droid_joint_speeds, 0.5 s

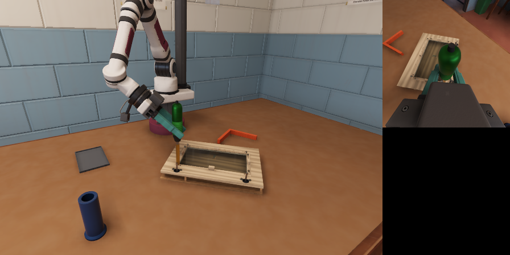R joints 47 32 114 -102 -73 60, 361 -121 155, 46 60 -66, 79 -61 -1, 31. Camera 873 -397 426, -78 48 -40, 52 86 2

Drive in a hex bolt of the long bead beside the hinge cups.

[0.00, 0.00, 0.00, 0.00, 0.00, 0.00, 1.00]
